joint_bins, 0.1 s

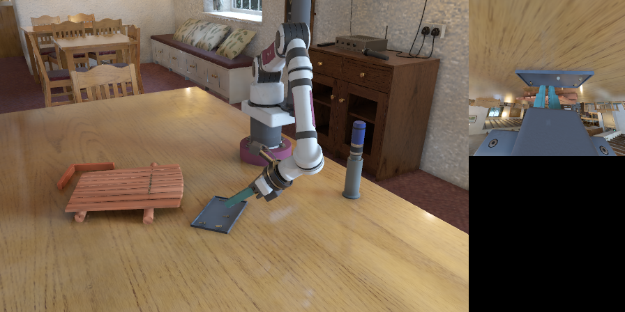R joints -69 60 89 -67 84 -50, 266 264 36, 45 -63 -64, 82 57 2, 6. Camera 664 1038 550, -43 -81 -41, -88 47 -1

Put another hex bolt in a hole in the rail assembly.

139 112 148 134 105 139 1
